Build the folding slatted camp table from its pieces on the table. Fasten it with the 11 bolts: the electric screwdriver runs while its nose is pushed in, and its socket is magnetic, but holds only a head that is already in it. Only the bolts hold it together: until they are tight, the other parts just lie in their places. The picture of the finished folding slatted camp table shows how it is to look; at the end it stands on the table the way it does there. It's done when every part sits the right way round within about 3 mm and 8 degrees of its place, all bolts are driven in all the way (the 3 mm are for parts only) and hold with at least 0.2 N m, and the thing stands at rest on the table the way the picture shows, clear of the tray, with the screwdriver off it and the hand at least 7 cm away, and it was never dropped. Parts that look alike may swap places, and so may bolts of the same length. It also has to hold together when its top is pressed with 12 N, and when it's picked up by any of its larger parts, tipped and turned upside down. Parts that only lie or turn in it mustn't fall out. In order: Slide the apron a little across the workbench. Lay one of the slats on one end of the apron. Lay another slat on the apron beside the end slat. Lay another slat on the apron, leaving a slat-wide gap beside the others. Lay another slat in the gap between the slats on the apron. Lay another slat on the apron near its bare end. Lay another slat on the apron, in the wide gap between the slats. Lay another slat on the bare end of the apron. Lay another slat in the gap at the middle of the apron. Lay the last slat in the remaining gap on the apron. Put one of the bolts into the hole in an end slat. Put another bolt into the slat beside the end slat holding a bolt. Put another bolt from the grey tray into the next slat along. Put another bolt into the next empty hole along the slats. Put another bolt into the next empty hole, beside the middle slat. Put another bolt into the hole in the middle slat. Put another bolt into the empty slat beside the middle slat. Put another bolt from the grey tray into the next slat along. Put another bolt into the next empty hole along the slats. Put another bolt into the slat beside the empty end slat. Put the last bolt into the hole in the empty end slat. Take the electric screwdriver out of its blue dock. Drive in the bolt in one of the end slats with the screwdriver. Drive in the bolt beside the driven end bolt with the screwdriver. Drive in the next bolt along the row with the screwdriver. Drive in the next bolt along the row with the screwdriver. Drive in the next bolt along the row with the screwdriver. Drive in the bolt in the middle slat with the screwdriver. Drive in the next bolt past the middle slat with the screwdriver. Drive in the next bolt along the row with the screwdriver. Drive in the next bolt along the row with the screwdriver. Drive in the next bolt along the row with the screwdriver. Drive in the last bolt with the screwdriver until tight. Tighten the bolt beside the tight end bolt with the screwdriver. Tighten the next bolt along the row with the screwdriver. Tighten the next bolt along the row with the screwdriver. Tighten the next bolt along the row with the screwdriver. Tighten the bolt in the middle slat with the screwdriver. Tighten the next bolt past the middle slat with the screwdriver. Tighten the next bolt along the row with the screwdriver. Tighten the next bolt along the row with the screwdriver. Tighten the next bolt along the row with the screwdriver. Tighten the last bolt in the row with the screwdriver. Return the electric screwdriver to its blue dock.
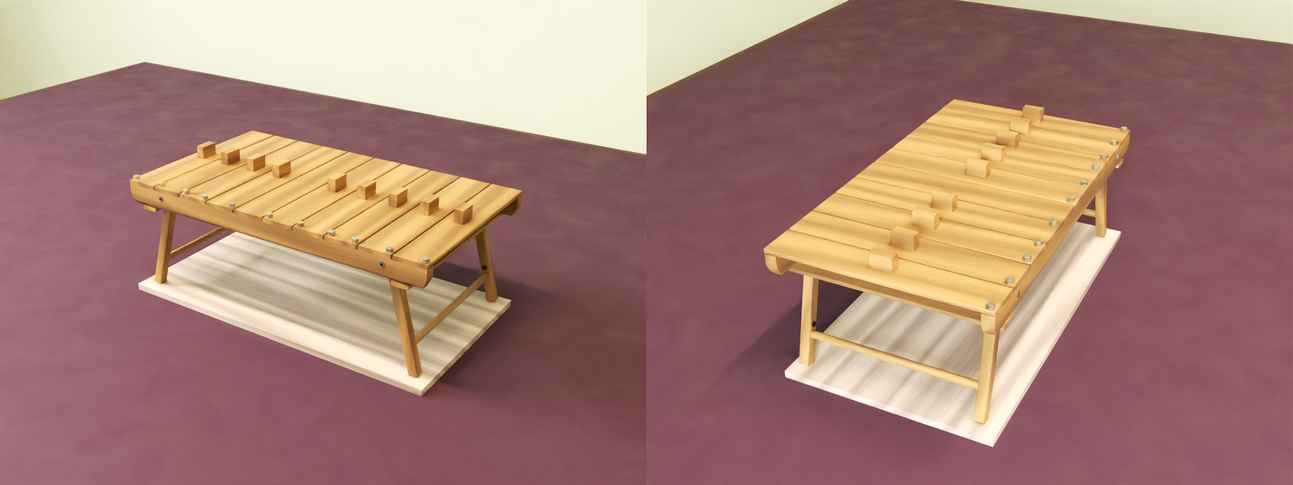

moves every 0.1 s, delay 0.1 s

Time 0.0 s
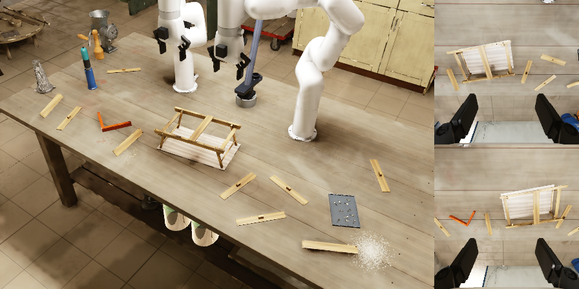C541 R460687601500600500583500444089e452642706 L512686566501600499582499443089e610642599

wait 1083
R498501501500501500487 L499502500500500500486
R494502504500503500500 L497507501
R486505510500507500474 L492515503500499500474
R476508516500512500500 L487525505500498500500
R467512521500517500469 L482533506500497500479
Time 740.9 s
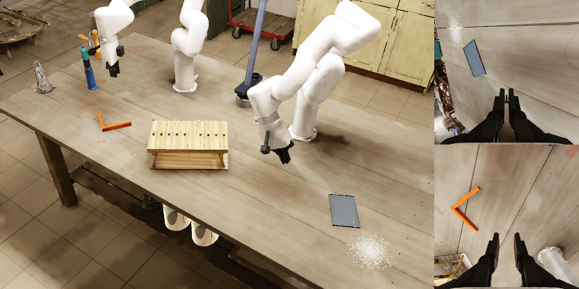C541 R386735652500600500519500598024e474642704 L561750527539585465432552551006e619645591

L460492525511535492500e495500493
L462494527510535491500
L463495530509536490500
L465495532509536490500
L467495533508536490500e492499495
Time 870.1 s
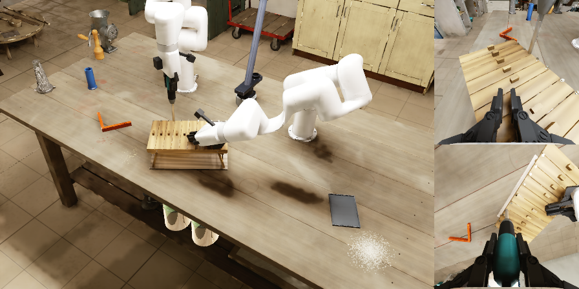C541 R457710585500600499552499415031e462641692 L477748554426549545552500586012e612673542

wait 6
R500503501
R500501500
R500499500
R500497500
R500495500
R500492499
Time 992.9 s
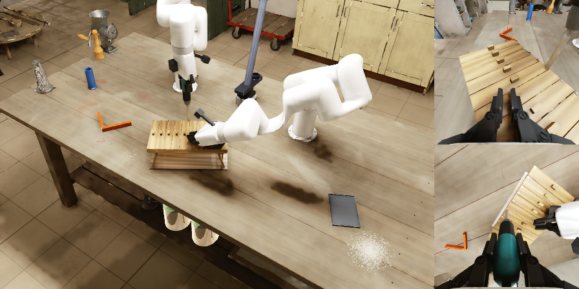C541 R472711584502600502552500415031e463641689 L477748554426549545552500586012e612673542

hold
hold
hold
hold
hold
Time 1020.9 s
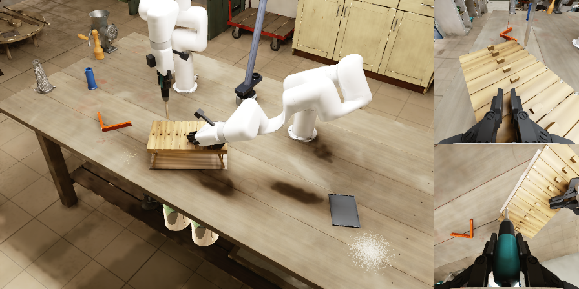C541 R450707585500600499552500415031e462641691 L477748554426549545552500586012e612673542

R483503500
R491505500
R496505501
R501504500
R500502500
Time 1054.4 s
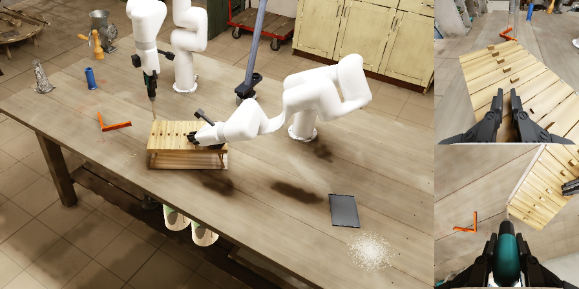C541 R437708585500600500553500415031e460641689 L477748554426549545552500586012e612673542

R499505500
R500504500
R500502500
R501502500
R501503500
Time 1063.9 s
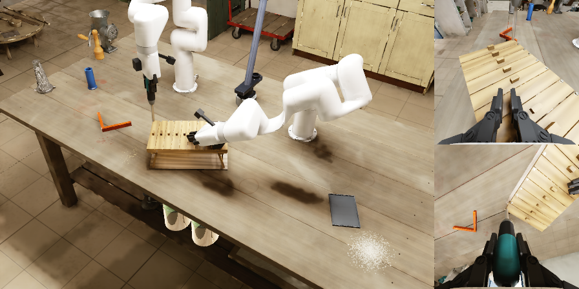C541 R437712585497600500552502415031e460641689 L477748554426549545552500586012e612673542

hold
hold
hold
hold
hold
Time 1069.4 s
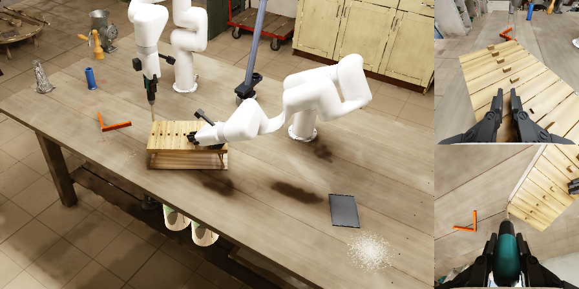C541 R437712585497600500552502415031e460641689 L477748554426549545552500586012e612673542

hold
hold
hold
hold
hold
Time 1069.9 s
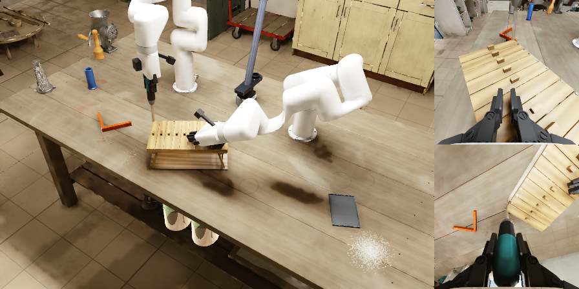C541 R437712585497600500552502415031e460641689 L477748554426549545552500586012e612673542

hold
hold
hold
hold
hold
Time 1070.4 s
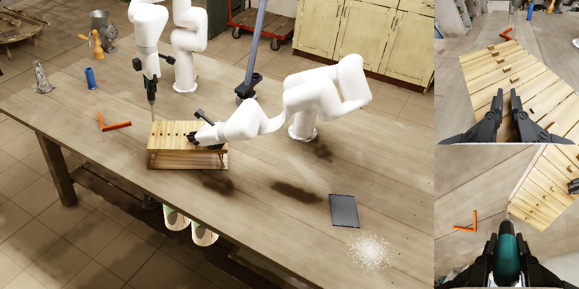C541 R437712585497600500552502415031e460641689 L477748554426549545552500586012e612673542

hold
hold
hold
hold
hold
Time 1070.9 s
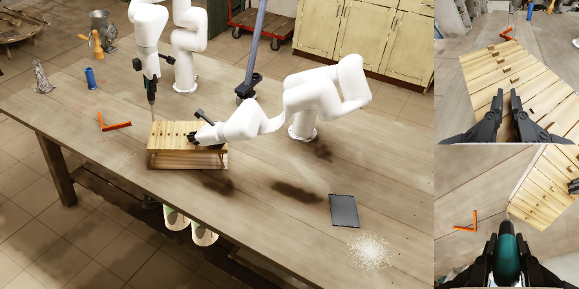C541 R437712585497600500552502415031e460641689 L477748554426549545552500586012e612673542

hold
hold
hold
hold
hold
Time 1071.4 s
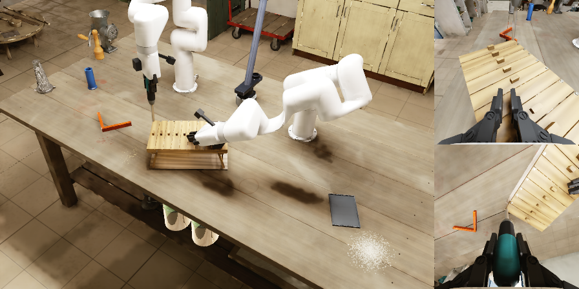C541 R437712585497600500552502415031e460641689 L477748554426549545552500586012e612673542

hold
R499506502501500499500
R498504502501500498500
R497500502500500497500
R497498501
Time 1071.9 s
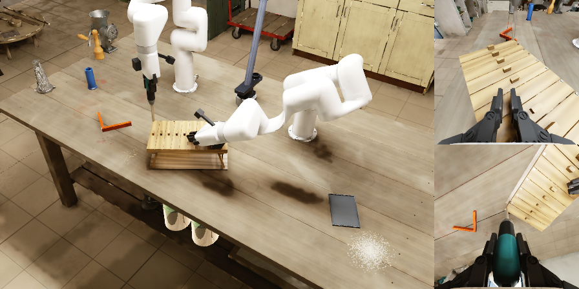C541 R437711585498600500552500415031e460641689 L477748554426549545552500586012e612673542

R498497501
R499495500
R499492501
R499489500
R500491500
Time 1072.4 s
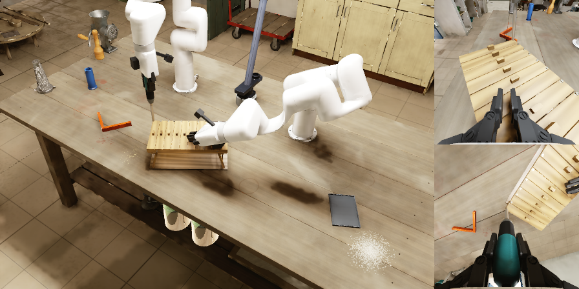C541 R436709585500600499552500415031e460641690 L477748554426549545552500586012e612673542

R500494500
R499492501500501500500
R496488503 L502505501500500499510
R491487510500504499500
R484487517500507499500 L502504501
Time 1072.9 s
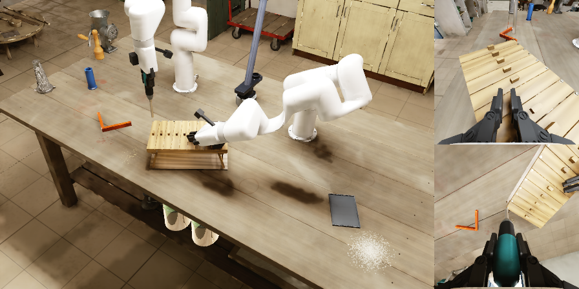C541 R435705586500600500551500414031e460641691 L477748554426549545552500586013e612673542

R476489526500511500500 L501500501
R471491534500514500500 L501495500
R465492540500516500500 L503486497500499498500
R465491541500517500500 L506479492500499496500
R466493540501518500500 L512477485499498492500e502466531
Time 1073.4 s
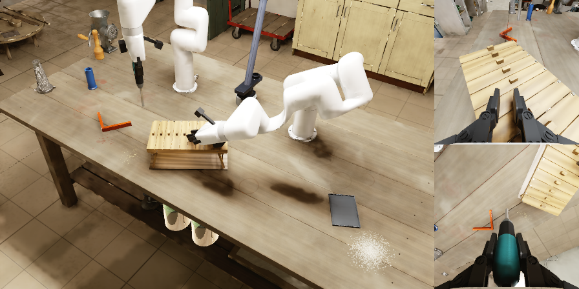C541 R421700602500600499531499405031e463641701 L478745554426551544551499586022e614669546

R465494541500519500500 L519478476499496488500
R464495541500519500500 L526481468499495485500
R466495540500519500500 L532485465500494482500
R465496540501520500500 L537487463500493481500
R464497541501520500500 L540488464499492481500
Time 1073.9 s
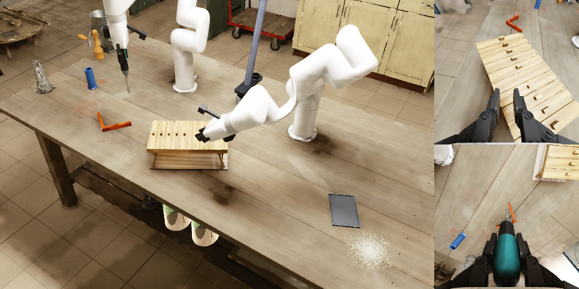C541 R403698622500600499498499400031e467642709 L490735540437568538542489590022e613651567

R465498541500520500500 L543491466500491482500e491482536
R466498541500520501500 L543492469500491484500
R464499541500521501500 L547495471500490484500
R465501539501520500500 L548496475500490485500
R465502539500519500500 L549497478499490485500
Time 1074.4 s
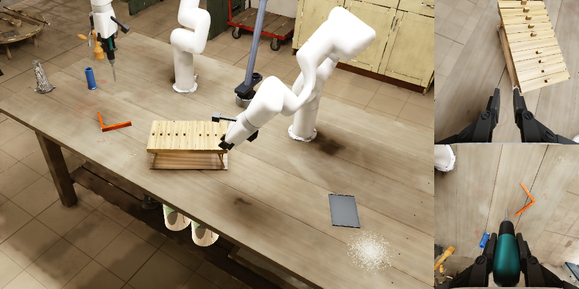C541 R385697643500600500462500408031e468642710 L513732524454584527521480596022e611645582

R465503540500519500500 L552498480499489486500
R464504541500519500500 L554499484499489486500e511499516
R465505540501519500500 L553500487499488486500
R466506539501518500500 L552501490499488487500
R465506539500517501500 L554502492498487487500
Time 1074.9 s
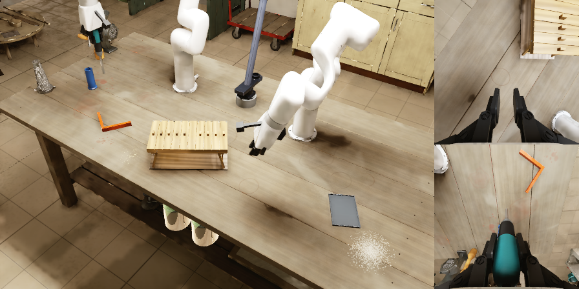C541 R367700664501600500433501426031e464641705 L539731515470594518496480598022e618644590

R464506540500516501500 L556503496498487487500e518503521
R464507540500516500500 L555503499497487487500
R466508539500515500500 L556505502496486488500
R468510538500514500500 L555505503495485488500e515506528
R473509532501511501500 L550505506496486488500
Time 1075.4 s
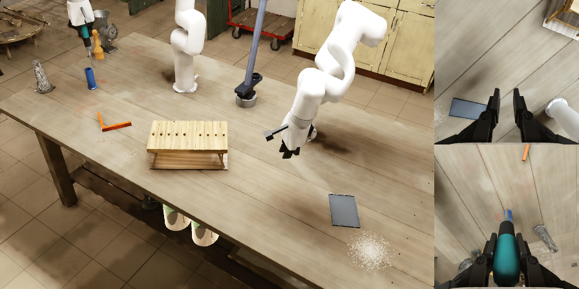C541 R349704684501600500415500447031e453641698 L567733514487599507469489594022e628647602

R481511522501508501500 L542504506496488490500
R488513513500505501500 L532504505497491493500
R495516507 L520503503498494495500
R499521502 L509501502
R500524500
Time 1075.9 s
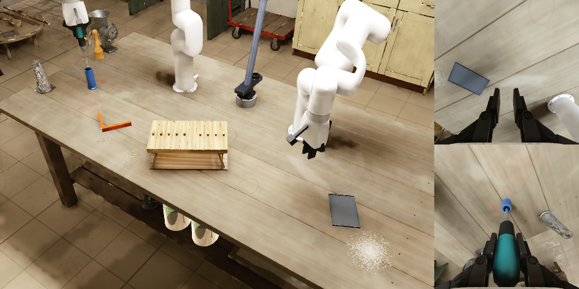C541 R341711693500600500410500456031e448642695 L584735517500600501452499588022e631649610

R500526500 L500500500
R500527500
R500526500
R500524500
R500521500
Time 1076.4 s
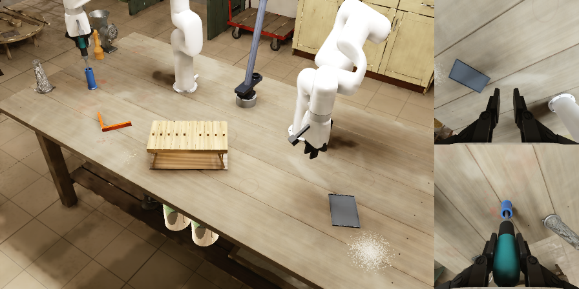C541 R341725693500600500410500456031e446642693 L584735517500600501452499588022e631649610

R500518500
R500516499
R500514499
R501512500
R501509500
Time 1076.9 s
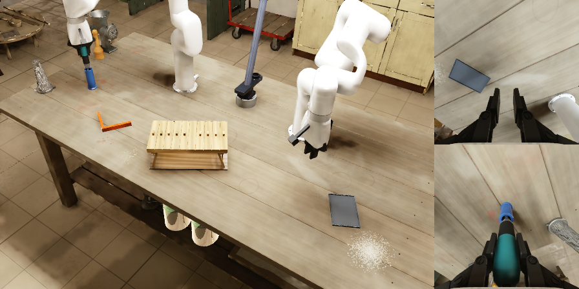C541 R341734693500600500410500456031e444643692 L584735517500600501452499588022e631649610

R500506500
R499506500
R500505500
R500503500
R501501499
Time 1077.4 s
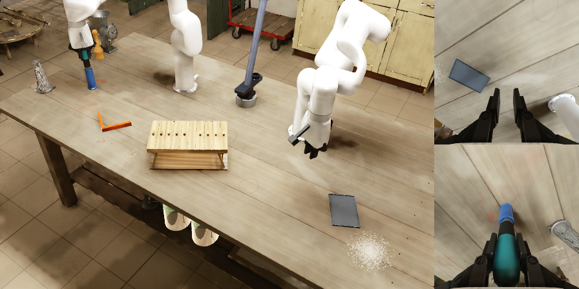C541 R341738693500600500410500456031e443643691 L584735517500600501452499588022e631649610

R501501499
hold
hold
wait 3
R500501499500500500515
hold
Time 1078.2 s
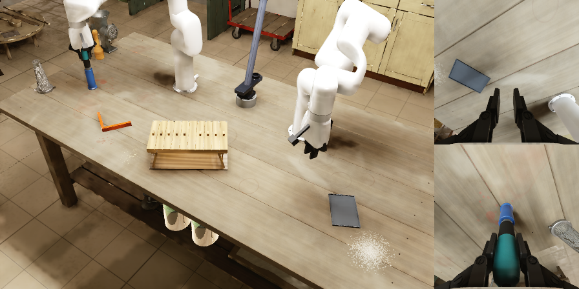C541 R341738693500600501410500457031e443643691 L584735517500600501452499588022e631649610

hold
hold
hold
hold
hold
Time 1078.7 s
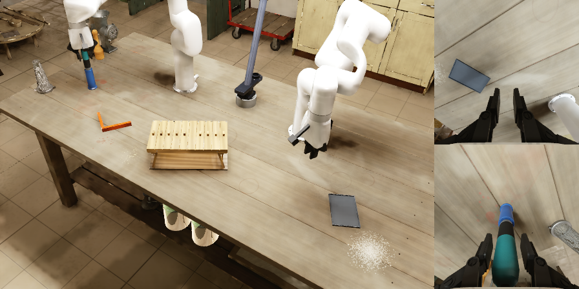C541 R341738693500600500410500456046e443643691 L584735517500600501452499588022e631649610

R500498500
R500495500
R500488500
R500483500
R500477500
R500474500
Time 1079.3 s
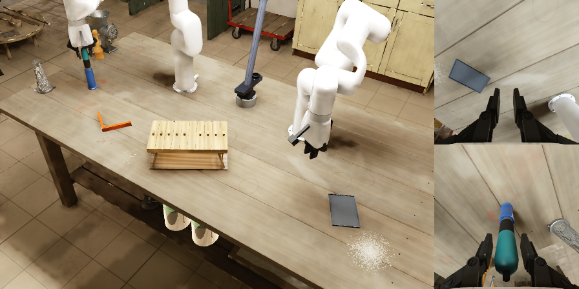C541 R341733693500600500410500456046e445642693 L584735517500600501452499588022e631649610

R500472500
R500472500500500499500
R499474500
R500480500
R500484500
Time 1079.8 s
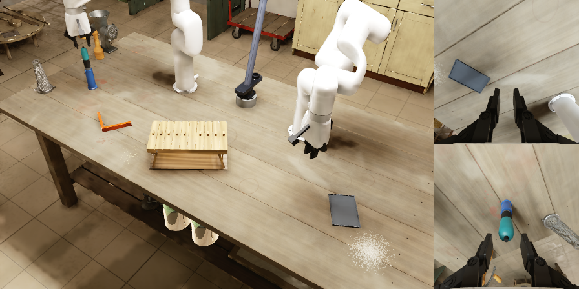C541 R341720693500600500410500456046e447642694 L584735517500600501452499588022e631649610

R500489500
R500495500
hold
hold
hold
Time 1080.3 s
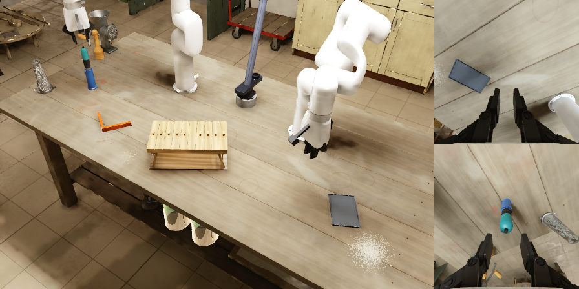C541 R341715693500600500410500456046e448642694 L584735517500600501452499588022e631649610

hold
hold
hold
hold
hold
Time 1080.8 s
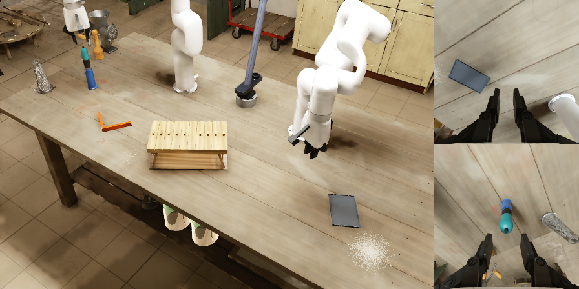C541 R341716693500600500410500456046e448642694 L584735517500600501452499588022e631649610

hold
hold
hold
hold
hold
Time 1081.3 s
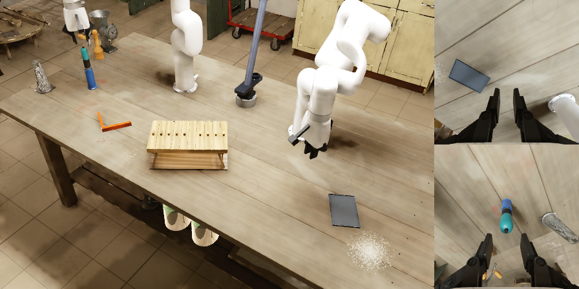C541 R341716693500600500410500456046e448642694 L584735517500600501452499588022e631649610

done
